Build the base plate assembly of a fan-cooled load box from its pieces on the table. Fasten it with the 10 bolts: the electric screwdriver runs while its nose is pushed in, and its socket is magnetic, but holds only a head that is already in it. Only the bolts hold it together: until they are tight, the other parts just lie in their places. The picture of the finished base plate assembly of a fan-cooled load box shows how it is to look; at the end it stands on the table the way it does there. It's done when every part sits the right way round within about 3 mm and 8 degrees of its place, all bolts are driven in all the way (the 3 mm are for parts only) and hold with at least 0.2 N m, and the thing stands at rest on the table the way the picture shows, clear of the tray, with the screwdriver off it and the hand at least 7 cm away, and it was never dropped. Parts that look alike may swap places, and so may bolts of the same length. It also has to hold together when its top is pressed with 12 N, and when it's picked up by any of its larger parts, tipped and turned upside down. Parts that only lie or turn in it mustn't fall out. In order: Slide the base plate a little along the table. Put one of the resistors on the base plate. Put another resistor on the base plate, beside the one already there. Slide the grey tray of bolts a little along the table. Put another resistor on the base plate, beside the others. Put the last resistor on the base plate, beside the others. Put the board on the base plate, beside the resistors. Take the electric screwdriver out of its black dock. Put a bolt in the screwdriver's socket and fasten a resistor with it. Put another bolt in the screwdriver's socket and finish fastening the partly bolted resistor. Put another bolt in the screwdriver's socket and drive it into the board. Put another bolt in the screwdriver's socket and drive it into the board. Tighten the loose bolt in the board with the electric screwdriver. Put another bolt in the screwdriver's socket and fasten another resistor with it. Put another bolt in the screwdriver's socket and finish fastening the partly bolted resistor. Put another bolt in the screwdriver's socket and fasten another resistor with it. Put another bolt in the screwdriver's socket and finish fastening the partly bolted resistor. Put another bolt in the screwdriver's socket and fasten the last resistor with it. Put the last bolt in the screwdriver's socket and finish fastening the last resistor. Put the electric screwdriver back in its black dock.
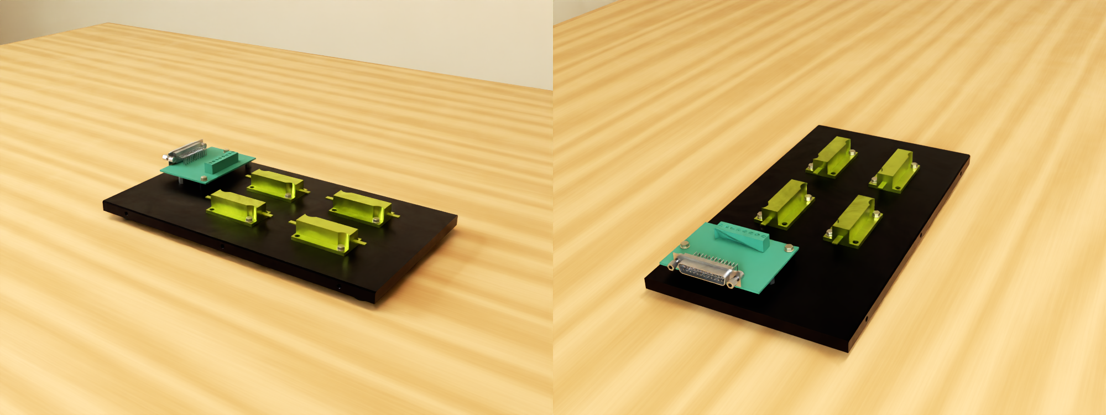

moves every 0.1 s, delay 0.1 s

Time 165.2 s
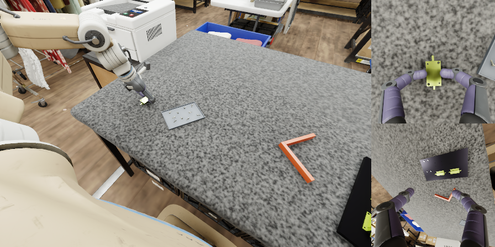C551 R625537255519594529414530459080t500451646i500548646e608485184 L459613375522594525575500434023t500521629i500481628e400530330 E533551

Lt500497499i500505499
Lt500496499
Li500506498
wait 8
L499498499
hold
hold
hold
hold
hold
hold
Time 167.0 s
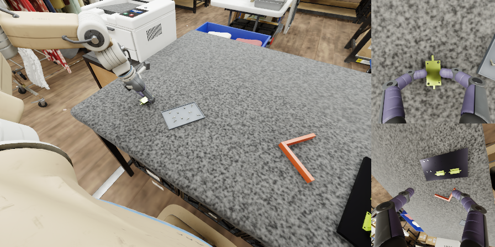C551 R625537255519594529414530459080t500451646i500548646e608485184 L459613375522594525575500434023t500520630i500481630e400530330 E533551

Li500506497
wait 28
Lt500497499
hold
hold
Lt500496499i500507497
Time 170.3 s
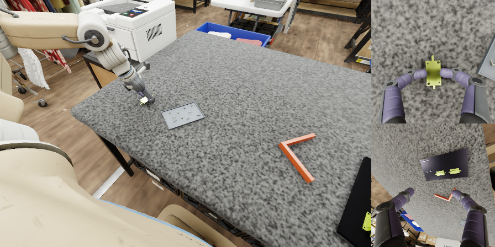C551 R625537255519594529414530459080t500451646i500548646e608485184 L459613375522594525575500434023t500521630i500481630e400530330 E533551

hold
hold
hold
Li500506497
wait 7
Lt500498499i500503499
Lt500500499i500501500
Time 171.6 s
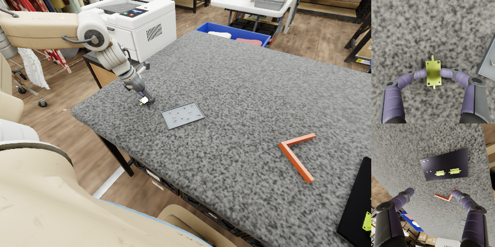C551 R625537255519594529414530459080t500451646i500548646e608485184 L459613375522594525575500434022t500521631i500481629e400530330 E533551

Lt500502500i500498500
Lt500505500i500495500
Lt500508500i500491500
L500498499t500506500i500493501
